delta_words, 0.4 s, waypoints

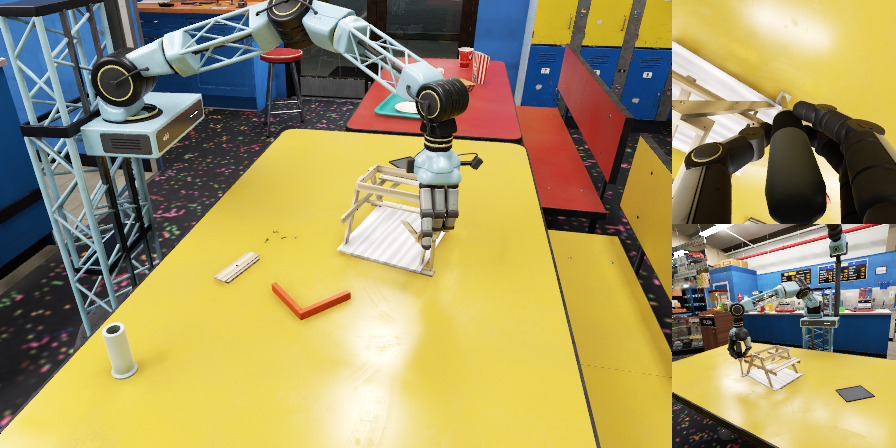R 214 581 1042, 0 100 -2, 5 -2 -100, 25, tips 0 -22 175, 30 18 177, 0 26 178, -30 95 176. Base. Camera 729, 0 49 87, 100 1 0

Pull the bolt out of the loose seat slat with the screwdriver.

R left 1 up 3 away 1 tipaway 0 close 14t500523491i500480491m500477492 B500500500
